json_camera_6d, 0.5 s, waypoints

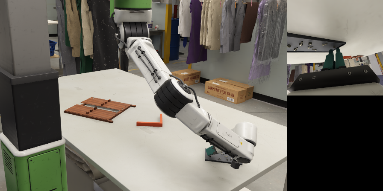R 278 231 1273, -37 41 83, -88 13 -45, 10. Base. Camera 644, 3 -95 -32
{"arm": {"position": [0.278, 0.231, 1.273], "rotation": [0.291, 0.901, -0.321, -0.884, 0.125, -0.450], "gripper": 0.010}, "base": [0.000, 0.000, 0.000]}

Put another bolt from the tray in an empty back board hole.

{"arm": {"position": [0.278, 0.238, 1.276], "rotation": [0.291, 0.901, -0.323, -0.884, 0.124, -0.451], "gripper": 0.010}, "base": [0.001, 0.000, 0.000]}
